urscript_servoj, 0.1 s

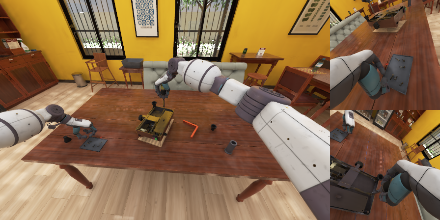R joints 107 19 -76 61 84 -64 -22, 933 12 241, 4 -12 -99, 50 86 -8, 23, tips 21 31 152, 33 74 154, 9 73 154. L joints 91 64 -83 66 121 -63 -66, 713 543 30, -17 -1 -99, -54 84 8, 2, tips 24 -42 133, 27 -75 136, 9 -54 93. Torso joints 452. Base. Head 0 38. Camera 217 -1 662, 79 0 -62, 0 -100 0
servoj([1.8757, 0.3235, -1.3221, 1.0637, 1.4624, -1.1227, -0.3899]) # right
rq_move(207) # right
set_thumb([0.021, 0.031, 0.152]) # right
set_index([0.033, 0.074, 0.154]) # right
set_middle([0.009, 0.073, 0.154]) # right
servoj([1.5857, 1.1219, -1.4437, 1.1446, 2.1186, -1.1023, -1.1599]) # left
rq_move(251) # left
set_thumb([0.024, -0.042, 0.133]) # left
set_index([0.027, -0.075, 0.136]) # left
set_middle([0.009, -0.054, 0.093]) # left
set_torso([0.452])
set_base([0.000, 0.000, 0.0000])
set_head([0.0004, 0.6635])

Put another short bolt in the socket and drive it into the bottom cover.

servoj([1.9025, 0.2580, -1.3506, 0.9732, 1.4569, -1.1911, -0.4047]) # right
rq_move(239) # right
set_thumb([0.024, 0.052, 0.146]) # right
set_index([0.032, 0.062, 0.149]) # right
set_middle([0.008, 0.067, 0.151]) # right
servoj([1.5854, 1.1232, -1.4437, 1.1467, 2.1186, -1.1014, -1.1594]) # left
set_thumb([0.024, -0.043, 0.133]) # left
set_index([0.027, -0.074, 0.135]) # left
set_middle([0.009, -0.054, 0.092]) # left
set_head([-0.0019, 0.6661])
